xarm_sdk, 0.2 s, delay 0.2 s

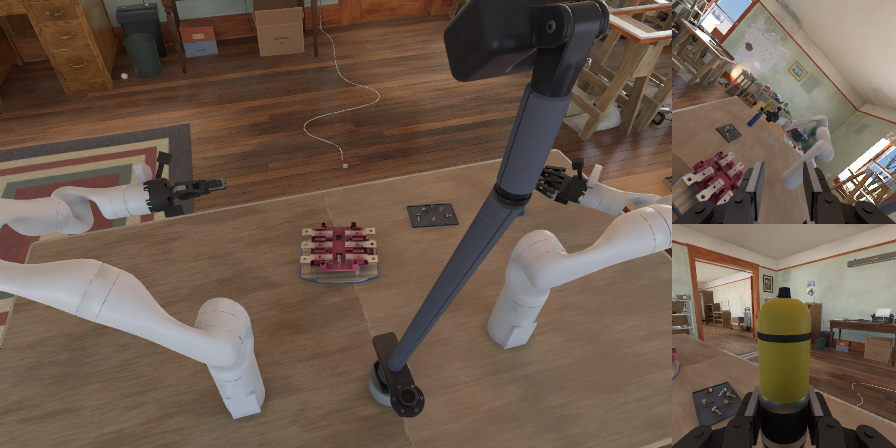R 441 -592 155, 74 67 0, 67 -74 0, 35. L 417 308 332, 0 -100 0, -70 0 71, 34. Camera -408 223 989, 68 -17 -71, -25 -97 -1
right.set_servo_cartesian([440.7, -591.6, 155.0, 12.5, -89.8, -150.6])
right.set_gripper_position(350)
left.set_servo_cartesian([417.4, 308.3, 332.1, 89.6, -44.7, 0.3])
left.set_gripper_position(338)

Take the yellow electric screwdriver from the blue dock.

right.set_servo_cartesian([441.7, -591.5, 162.1, 25.8, -89.8, -164.0])
right.set_gripper_position(4)
left.set_servo_cartesian([417.7, 314.4, 332.1, 89.6, -44.7, 0.4])
